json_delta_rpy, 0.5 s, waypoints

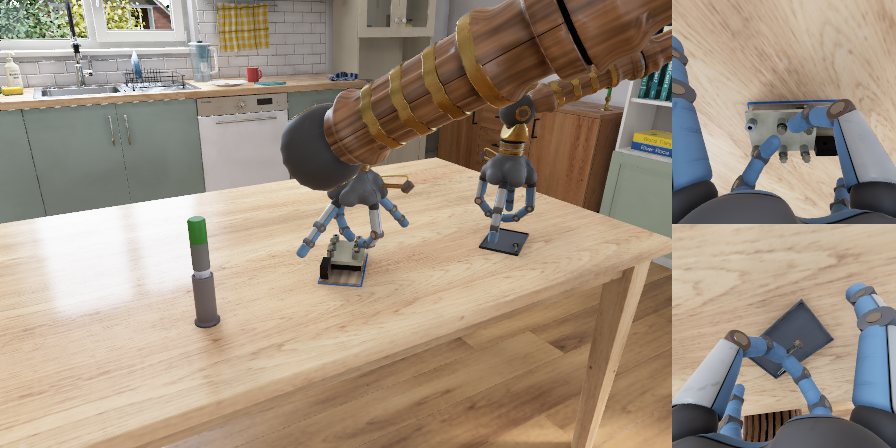R 551 -407 53, 0 -1 -100, -95 -31 0, 0, tips 0 -9 162, 115 0 177, 0 9 162, -116 0 177. L 714 -31 56, 0 0 -100, -99 17 0, 22, tips 0 21 163, 146 0 157, 0 -21 163, -146 0 158. Base. Camera 19 726 524, 66 -65 -38, -70 -71 0

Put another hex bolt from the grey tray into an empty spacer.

{"right": {"position": {"x": 22.0, "y": 25.6, "z": 22.8}, "rotation": {"roll": -8.4, "pitch": -2.7, "yaw": -33.2}, "thumb": {"thumb_x": 0.0, "thumb_y": 3.1, "thumb_z": -2.8}, "index": {"index_x": 0.7, "index_y": 0.0, "index_z": -0.1}, "middle": {"middle_x": -0.3, "middle_y": -5.6, "middle_z": -4.0}, "ring": {"ring_x": -0.1, "ring_y": 0.0, "ring_z": -0.1}}, "left": {"position": {"x": 0.1, "y": 0.2, "z": -0.1}, "thumb": {"thumb_x": 0.0, "thumb_y": 0.1, "thumb_z": 0.0}, "index": {"index_x": -0.1, "index_y": 0.0, "index_z": 0.1}, "middle": {"middle_x": 0.0, "middle_y": -0.1, "middle_z": 0.0}, "ring": {"ring_x": -0.4, "ring_y": 0.0, "ring_z": 0.2}}, "base": {"forward": -0.1, "left": 0.0, "turn_left": 0.0}}
